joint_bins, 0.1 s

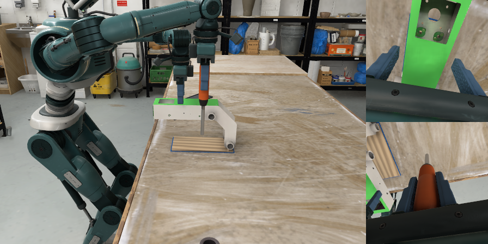R joints 117 50 -105 74 -74 101 24, 517 -353 313, -1 1 -100, 0 -100 -1, 29. L joints 94 -8 -87 69 -88 94 -103, 441 -123 200, 1 0 -100, 0 100 0, 88. Torso joints 350. Base. Camera 487 -1218 560, -3 92 -39, 100 4 0

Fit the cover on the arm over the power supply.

128 128 128 128 128 128 128 1 128 128 128 128 128 128 128 204 128 128 128 128
